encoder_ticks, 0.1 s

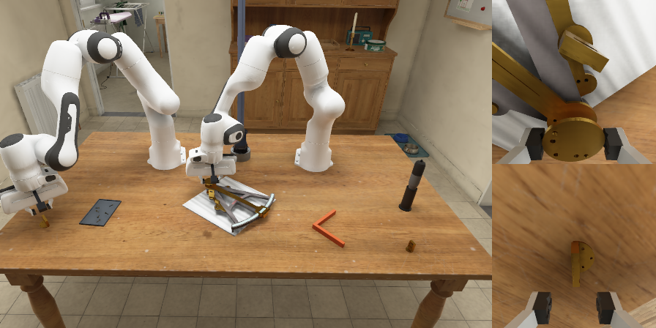R joints -49 28 10 124 -10 29 106, 501 -710 69, 0 0 -100, 67 -74 0, 38. L joints 76 26 -11 132 16 19 63, 300 -119 63, 2 -7 -100, 21 -97 8, 49. Camera 1387 28 822, -85 0 -53, -1 100 1
1489,2370,2163,3455,1934,2376,3258,38,2913,2339,1925,3550,2233,2265,2770,49

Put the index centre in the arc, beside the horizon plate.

1489,2370,2163,3455,1934,2376,3258,38,2912,2341,1926,3550,2234,2264,2769,43
